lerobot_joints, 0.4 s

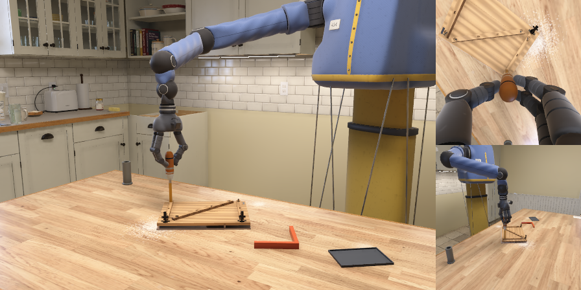R joints 76 26 -93 71 -74 -9 135, 894 -157 191, 2 5 -100, 100 -3 2, 18, tips 0 -25 175, 15 18 177, -15 13 176. Torso joints 942. Base. Camera 1497 1141 523, -52 -83 -19, -85 53 0
{"j1.pos": 75.6, "j2.pos": 26.2, "j3.pos": -93.1, "j4.pos": 70.7, "j5.pos": -73.7, "j6.pos": -8.5, "j7.pos": 134.9, "grip.pos": 12, "thumb_x.pos": 0.0, "thumb_y.pos": -24.9, "thumb_z.pos": 175.0, "index_x.pos": 15.2, "index_y.pos": 18.4, "index_z.pos": 176.6, "middle_x.pos": -15.2, "middle_y.pos": 13.1, "middle_z.pos": 176.0, "t1.pos": 942.1, "forward.pos": 0.0, "left.pos": 0.0, "turn_left.pos": 0.0}

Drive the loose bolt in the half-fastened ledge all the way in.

{"j1.pos": 75.9, "j2.pos": 26.3, "j3.pos": -93.2, "j4.pos": 70.8, "j5.pos": -73.9, "j6.pos": -8.0, "j7.pos": 132.6, "grip.pos": 2, "thumb_x.pos": 0.0, "thumb_y.pos": -5.7, "thumb_z.pos": 167.0, "index_x.pos": 15.2, "index_y.pos": -5.6, "index_z.pos": 165.5, "middle_x.pos": -15.2, "middle_y.pos": 6.2, "middle_z.pos": 173.1, "t1.pos": 942.3, "forward.pos": 0.0, "left.pos": 0.0, "turn_left.pos": 0.0}
